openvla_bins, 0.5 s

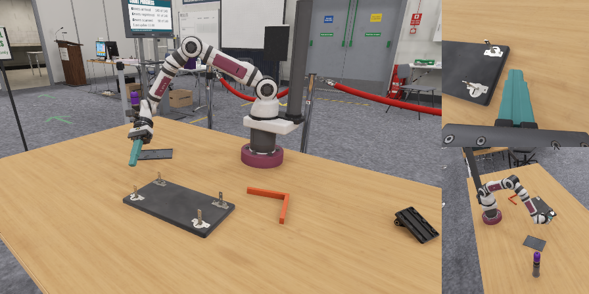R -298 53 931, -8 85 -52, -91 16 39, 0. Camera 1232, 0 -93 -38

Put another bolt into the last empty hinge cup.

121 115 164 169 185 116 1
